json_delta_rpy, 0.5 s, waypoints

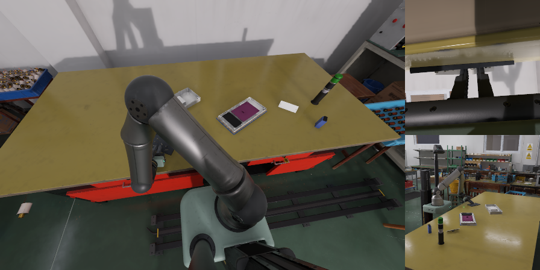R 371 316 17, 89 -13 -43, 14 99 0, 13. Base. Camera 2 138 643, 55 -9 -83, -16 -99 0

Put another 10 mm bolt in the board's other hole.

{"arm": {"position": {"x": 0.1, "y": -0.1, "z": 4.6}, "rotation": {"roll": 0.1, "pitch": 0.7, "yaw": 0.0}, "grip": 0.00}, "base": {"forward": 0.0, "left": 0.2, "turn_left": 0.0}}
